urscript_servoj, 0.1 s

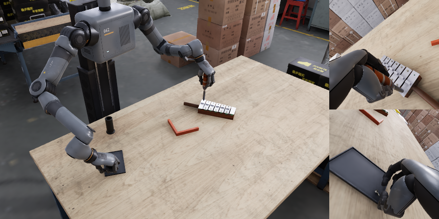R joints 4 54 -10 82 92 -63 -67, 493 -422 22, 1 3 -100, 55 83 3, 3, tips 17 33 107, 25 60 109, 6 44 75, -13 41 67. L joints -2 35 -9 124 21 -79 25, 509 296 161, -3 1 -100, -100 0 3, 21, tips 17 -26 123, 25 -63 125, 6 -65 125, -14 -43 56. Torso joints 703. Base. Camera 1245 -892 991, -53 60 -59, 75 66 -1
servoj([0.0761, 0.9509, -0.1761, 1.4312, 1.5996, -1.0968, -1.1763]) # right
rq_move(247) # right
set_thumb([0.017, 0.033, 0.107]) # right
set_index([0.025, 0.060, 0.109]) # right
set_middle([0.006, 0.044, 0.075]) # right
set_ring([-0.013, 0.041, 0.067]) # right
servoj([-0.0403, 0.6156, -0.1595, 2.1632, 0.3731, -1.3714, 0.4410]) # left
rq_move(199) # left
set_thumb([0.017, -0.026, 0.123]) # left
set_index([0.025, -0.063, 0.125]) # left
set_middle([0.006, -0.065, 0.125]) # left
set_ring([-0.014, -0.043, 0.056]) # left
set_torso([0.703])
set_base([0.000, 0.000, 0.0000])

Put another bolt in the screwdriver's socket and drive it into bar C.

servoj([0.0750, 0.9512, -0.1755, 1.4321, 1.5999, -1.0965, -1.1764]) # right
rq_move(248) # right
set_thumb([0.018, 0.033, 0.108]) # right
servoj([-0.0435, 0.6162, -0.1577, 2.1643, 0.3735, -1.3700, 0.4396]) # left
rq_move(239) # left
set_thumb([0.021, -0.060, 0.109]) # left
set_index([0.024, -0.048, 0.120]) # left
set_middle([0.006, -0.048, 0.117]) # left
set_ring([-0.013, -0.042, 0.056]) # left
set_base([0.000, 0.000, -0.0002])
